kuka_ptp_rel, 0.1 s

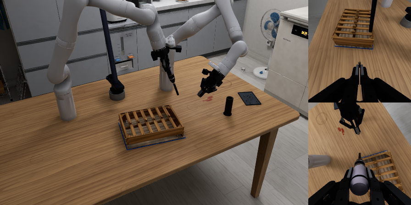R joints 47 25 -8 77 -8 61 9, 366 157 315, 3 34 -94, 87 -47 -14, 31. L joints -61 49 -51 104 -5 60 116, 421 339 150, -8 -69 -72, -99 12 0, 2. Camera 1466 -515 955, -74 39 -55, 48 88 -1

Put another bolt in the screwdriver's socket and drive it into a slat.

R: PTP_REL {A1 -2.42, A2 -0.69, A3 -1.28, A4 2.33, A5 -2.82, A6 -3.76, A7 3.18}
R: GRIP(21.4)
L: GRIP(0.0)
